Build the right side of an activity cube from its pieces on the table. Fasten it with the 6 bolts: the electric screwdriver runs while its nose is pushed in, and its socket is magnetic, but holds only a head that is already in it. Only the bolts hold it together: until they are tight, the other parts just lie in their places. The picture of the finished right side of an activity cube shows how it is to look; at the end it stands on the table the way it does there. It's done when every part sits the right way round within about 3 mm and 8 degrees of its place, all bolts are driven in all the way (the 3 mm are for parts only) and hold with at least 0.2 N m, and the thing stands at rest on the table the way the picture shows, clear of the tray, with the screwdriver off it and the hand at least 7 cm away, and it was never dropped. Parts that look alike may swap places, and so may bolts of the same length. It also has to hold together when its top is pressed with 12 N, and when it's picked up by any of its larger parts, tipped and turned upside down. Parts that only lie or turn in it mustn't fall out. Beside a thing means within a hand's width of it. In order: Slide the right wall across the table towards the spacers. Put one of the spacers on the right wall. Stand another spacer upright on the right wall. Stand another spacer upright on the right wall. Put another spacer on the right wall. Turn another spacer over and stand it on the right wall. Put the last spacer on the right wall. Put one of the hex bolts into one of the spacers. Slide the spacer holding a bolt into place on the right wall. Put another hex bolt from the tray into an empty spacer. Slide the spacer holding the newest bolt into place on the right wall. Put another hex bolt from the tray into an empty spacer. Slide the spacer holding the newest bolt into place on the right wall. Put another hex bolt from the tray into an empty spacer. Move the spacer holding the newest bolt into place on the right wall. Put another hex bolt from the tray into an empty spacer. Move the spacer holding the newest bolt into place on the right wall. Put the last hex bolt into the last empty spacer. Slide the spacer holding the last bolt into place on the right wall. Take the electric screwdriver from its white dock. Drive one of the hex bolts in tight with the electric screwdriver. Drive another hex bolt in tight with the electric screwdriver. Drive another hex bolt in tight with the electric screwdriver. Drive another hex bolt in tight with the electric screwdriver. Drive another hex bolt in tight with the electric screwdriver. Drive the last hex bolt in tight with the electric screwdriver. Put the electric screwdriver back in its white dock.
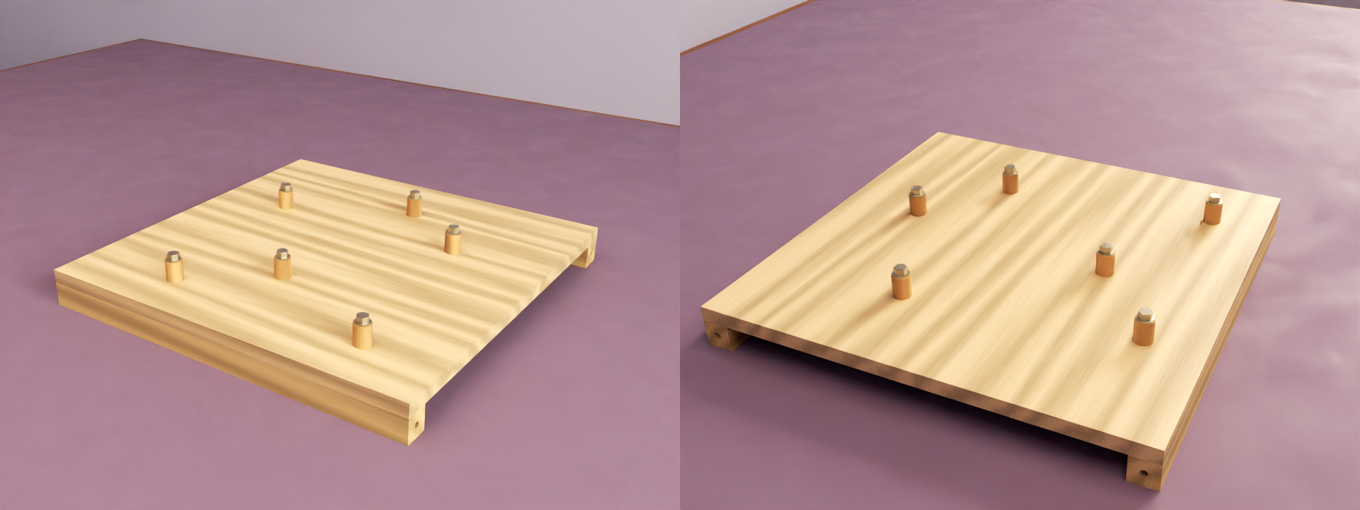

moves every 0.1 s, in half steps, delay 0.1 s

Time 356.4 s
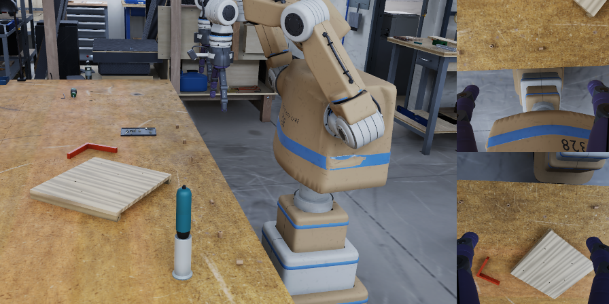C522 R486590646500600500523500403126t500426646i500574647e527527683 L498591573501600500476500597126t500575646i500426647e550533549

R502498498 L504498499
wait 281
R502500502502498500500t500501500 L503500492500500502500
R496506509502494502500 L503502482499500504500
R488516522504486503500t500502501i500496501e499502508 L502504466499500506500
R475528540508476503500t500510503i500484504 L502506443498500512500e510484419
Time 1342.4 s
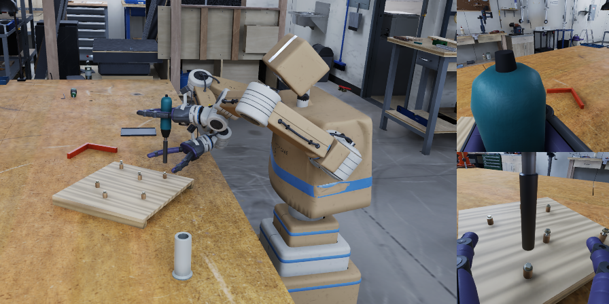C522 R455655609423520439438500578126t500425646i500574647e479610701 L445615617405506531531499595000t500477643i500470657e525585544

Re500500498 Lt504466466i496556482
Re500500498 Lt504466467i496556482
Re500500500 Lt504466467i496556482
Re500500500 Lt504466466i496556482
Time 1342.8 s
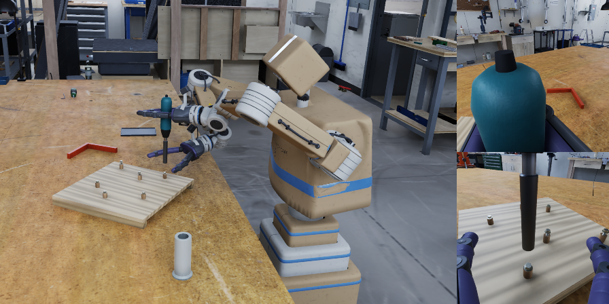C522 R455655609423520439438500578126t500425646i500574647e479610701 L445615617405506531531499595000t500477643i500470657e525585544

Re500500500 Lt504466467i496556482
Re500498500 Lt504466467i496556482
Re500498498 Lt504466466i496556482
Re500498498 Lt504466467i496556482
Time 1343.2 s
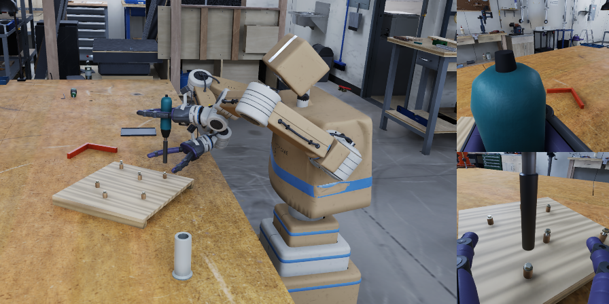C522 R455655610423520439438501578126t500425646i500574647e479610701 L445615617405506531531499595000t500477643i500470657e525585544

Re500500500 Lt504466467i496556482
Re500500500 Lt504466466i496556482
Re500500500 Lt504466467i496556482
Re500498498 Lt504466467i496556482
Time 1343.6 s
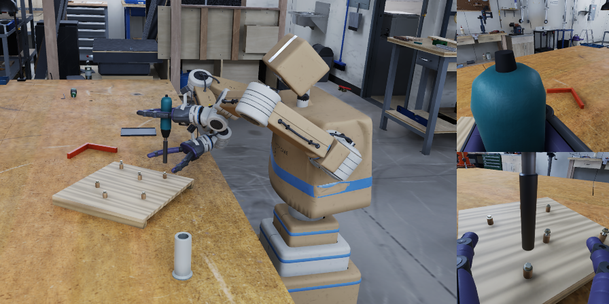C522 R455655609423520439438500578126t500425646i500574647e479610701 L445615617405506531531499595000t500477643i500470657e525585544

Re500500498 Lt504466466i496557482
Re500500498 Lt504466467i496556482
Re500500500 Lt504466467i496557482
Re500500500 Lt504466466i496557482
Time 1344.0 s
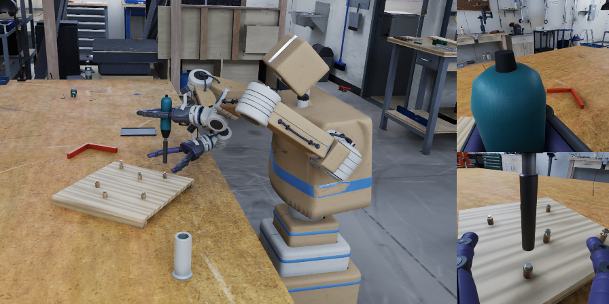C522 R455655609423520439438500578126t500425646i500574647e479610701 L445615617405506531531499595000t500477643i500470657e525585544

Re500498500 Lt504466467i496557482
Re500498500 Lt504466467i496557481
Re500498498 Lt504466466i496557481
Re500498498 Lt504466467i496557481
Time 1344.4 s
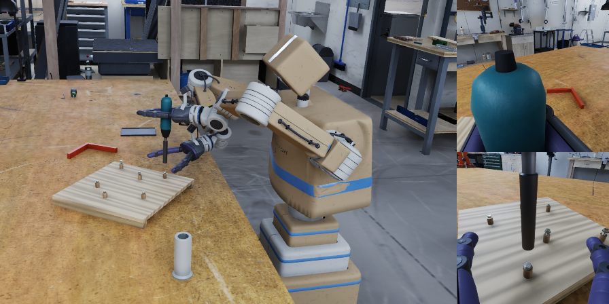C522 R455655610423520439438500578126t500425646i500574647e479610701 L445615617405506531531499595000t500477643i500470657e525585544

Re500500500 Lt504466467i496557481
Re500500500 Lt504466467i496557481
Re500500500 Lt504466467i496557481
Re500498498 Lt504466467i496557481
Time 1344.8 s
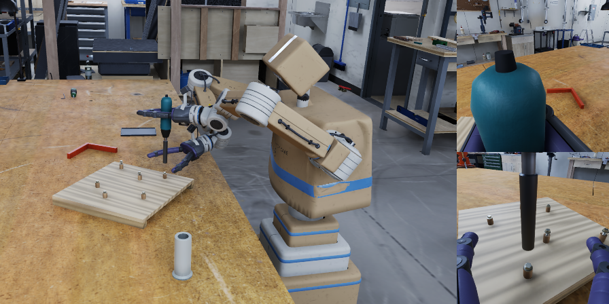C522 R455655609423520439438501578126t500425646i500574647e479610701 L445615617405506531531499595000t500477643i500470657e525585544

Re500500498 Lt504466467i496557481
Re500500500 Lt504466467i496557482
Re500500500 Lt504466467i496557482
Re500500500 Lt504466467i496557482
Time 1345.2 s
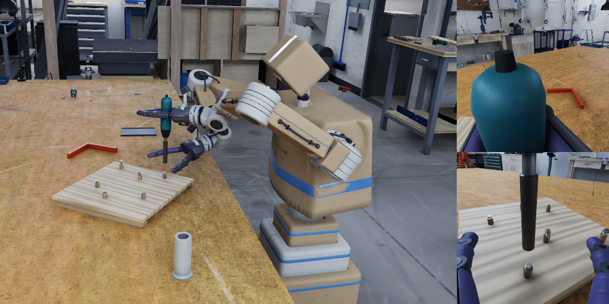C522 R455655610423520439438501578126t500425646i500574647e479610701 L445615617405506531531499595000t500477643i500470657e525585544

Re500498498 Lt504466467i496557481
Re500500498 Lt504466467i496557481
Re500500498 Lt504466467i496557481
Re500500500 Lt504466467i496557481
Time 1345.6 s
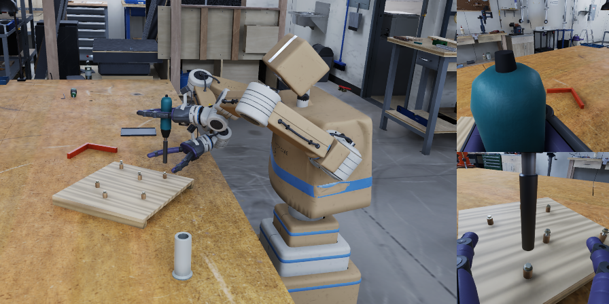C522 R455655609423520439438500578126t500425646i500574647e479610701 L445615617405506531531499595000t500477643i500470657e525585544

Re500500500 Lt504466467i496557481
Re500498500 Lt504466467i496557481
Re500498498 Lt504466467i496557481
Re500498498 Lt504466467i496556482
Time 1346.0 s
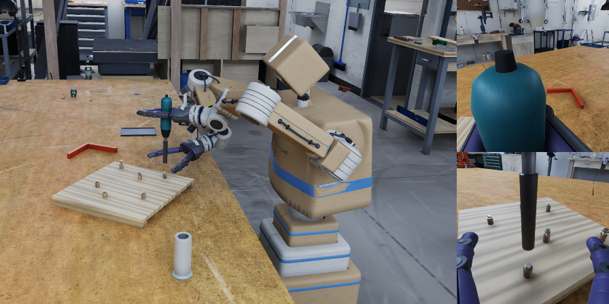C522 R455655610423520439438501578126t500425646i500574647e479610701 L445615617405506531531499595000t500477643i500470657e525585544

Re500500500 Lt504466467i496556482
Re500500500 Lt504466467i496556482
Re500500500 Lt504466467i496556482
Re500498498 Lt504466467i496556482
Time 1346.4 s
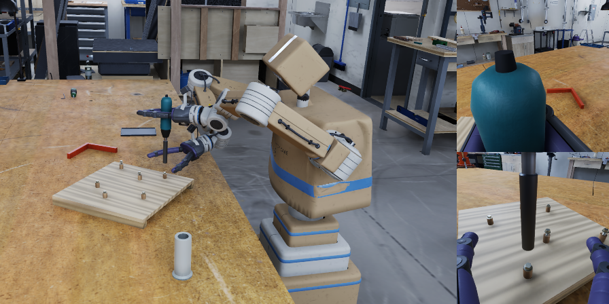C522 R455655609423520439438500578126t500425646i500574647e479610701 L445615617405506531531499595000t500477643i500470657e525585544

Re500500498 Lt504466467i496556482
Re500500500 Lt504466467i496556482
Re500500500 Lt504466467i496556482
Re500498500 Lt504466467i496556482
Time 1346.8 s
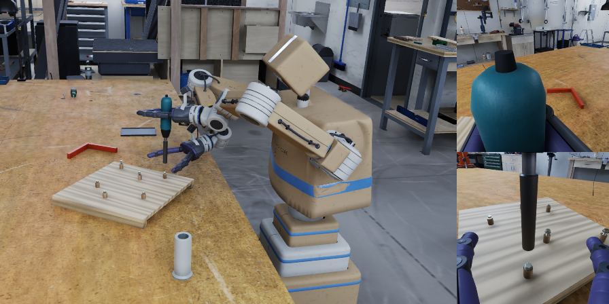C522 R455655610423520439438500578126t500425646i500574647e479610701 L445615617405506531531499595000t500477643i500470657e525585544

Re500498498 Lt504466467i496556482
Re500500498 Lt504466467i496556482
Re500500500 Lt504466467i496556482
Re500500500 Lt504466467i496556482
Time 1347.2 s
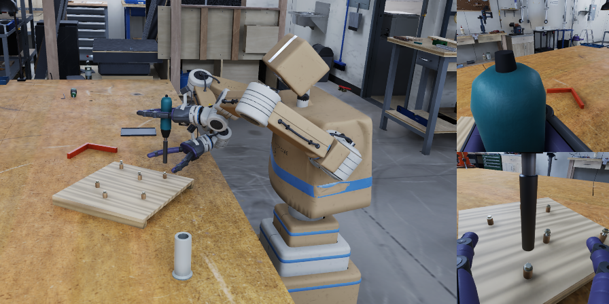C522 R455655609423520439438500578126t500425646i500574647e479610701 L445615617405506531531499595000t500477643i500470657e525585544

Re500500500 Lt504466467i496556482
Re500498498 Lt504466467i496556482
Re500500498 Lt504466467i496556482
Re500500498 Lt504466467i496556482
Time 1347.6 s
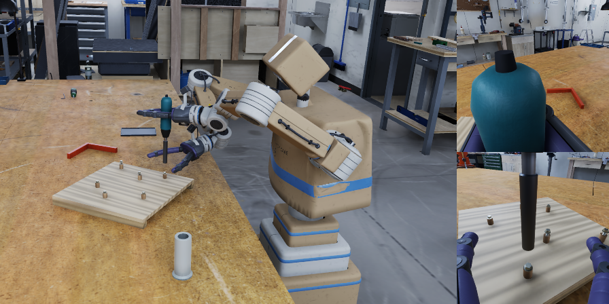C522 R455655609423520439438500578126t500425646i500574647e479610701 L445615617405506531531499595000t500477643i500470657e525585544

Re500500500 Lt504466467i496556482
Re500500500 Lt504466467i496556482
Re500500500 Lt504466467i496556482
Re500498500 Lt504466467i496556482
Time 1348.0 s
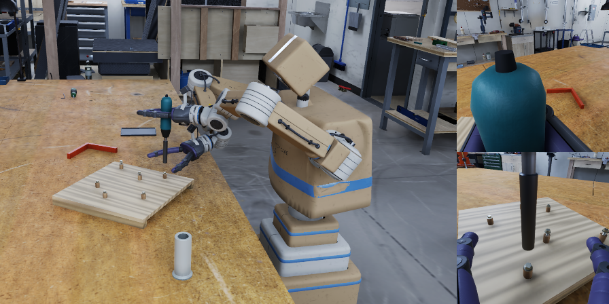C522 R455655609423520439438500578126t500425646i500574647e479610701 L445615617405506531531499595000t500477643i500470657e525585544

Re500498500 Lt504466467i496556482
Re500498498 Lt504466467i496556482
Re500498498 Lt504466467i496556482
Re500500500 Lt504466467i496556482
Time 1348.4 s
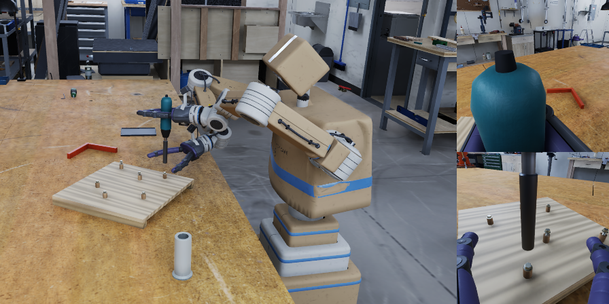C522 R455655609423520439438500578126t500425646i500574647e479610701 L445615617405506531531499595000t500477643i500470657e525585544

Re500500500 Lt504466467i496556482
Re500500500 Lt504466467i496556482
Re500500498 Lt504466467i496556483
Re500500498 Lt504466467i496555483
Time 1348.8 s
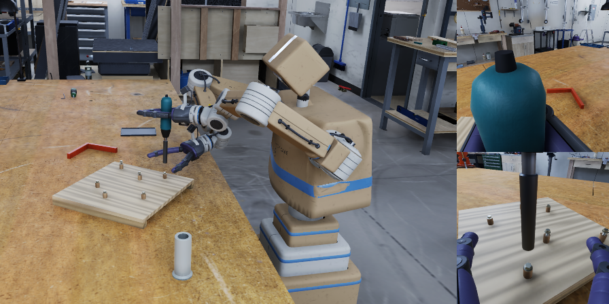C522 R455655610423520439438500578126t500425646i500574647e479610701 L445615617405506531531499595000t500477643i500470657e525585544

Re500500500 Lt504466467i496556482
Re500500500 Lt504466467i496556482
Re500498500 Lt504466467i496556482
Re500498498 Lt504466467i496556482
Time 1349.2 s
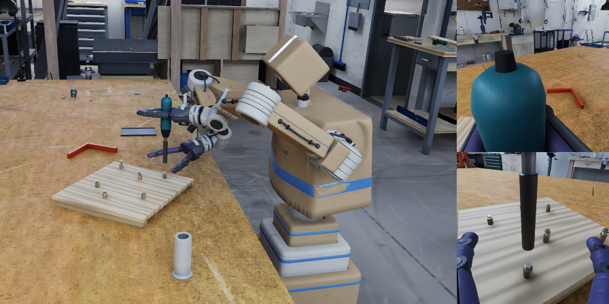C522 R455655609423520439438501578126t500425646i500574647e479610701 L445615617405506531531499595000t500477643i500470657e525585544

Re500498498 Lt504466467i496556482
Re500500498 Lt504466467i496556482
Re500500500 Lt504466467i496556482
Re500500500 Lt504466467i496556482
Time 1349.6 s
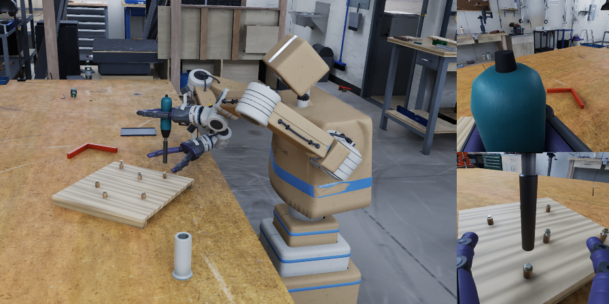C522 R455655609423520439438500578126t500425646i500574647e479610701 L445615617405506531531499595000t500477643i500470657e525585544

Re500500500 Lt504466467i496556482
Re500500500 Lt504466467i496556482
Re500500500 Lt504466467i496556482
Re500498498 Lt504466467i496556482
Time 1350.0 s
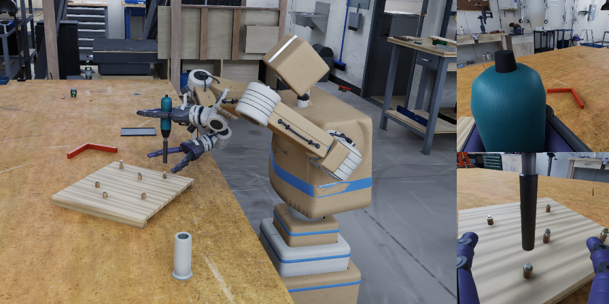C522 R455655609423520439438500578126t500425646i500574647e479610701 L445615617405506531531499595000t500477643i500470657e525585544

Re500498498 Lt504466467i496556482
Re500500498 Lt504466467i496556482
Re500500500 Lt504466467i496556482
Re500500500 Lt504466467i496556482
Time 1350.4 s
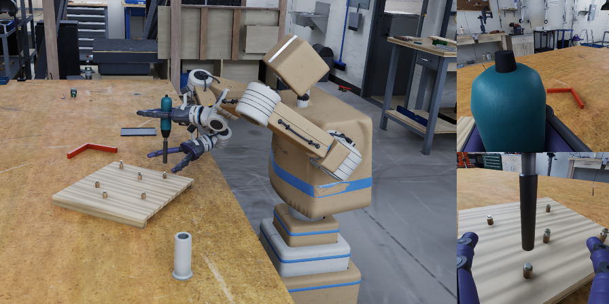C522 R455655609423520439438500578126t500425646i500574647e479610701 L445615617405506531531499595000t500477643i500470657e525585544

R499496496e503486492 L496496497t504466467i496556482
R489496492500498500500e508462481 L489496496500502498500t504466467i496556482
R470496484502496500500e513440472 L474496489500506498500t504466467i496556482
R449496476502494498500e515448474 L456498484498510498500t504466467i496556482
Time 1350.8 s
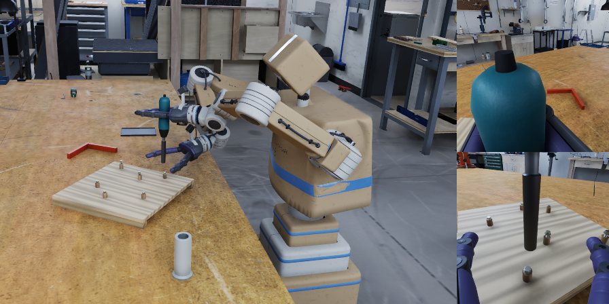C522 R452655608424520438437500577126t500425646i500574647e481603697 L442615616406506532532499595000t500477643i500470657e525586543

R434494472500492498500 L439496479498514498500t504466467i496556482
R426496470500490500500 L431496475500516498500t504466467i496556482
R422494469500490500500 L431494475500516500500t504466467i496556482
R423496467500490500500e488530498 L431496475500516500500t504466467i496556482
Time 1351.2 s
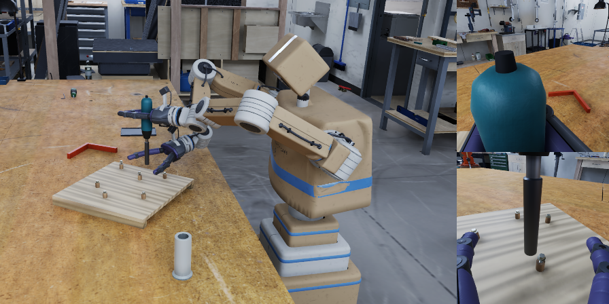C522 R437655601428521434432500573126t500425646i500574647e482600694 L427615611409507541541499591000t500477643i500470657e524590539

R423498467500490500500 L429496475500518500500t504466467i496556482
R420498469500490500500 L427494474500518500500t504466467i496556482
R427498468500490500500 L431498475498516498500t504466467i496556482
R432496471500492500500 L439494479498514498500t504466467i496556482
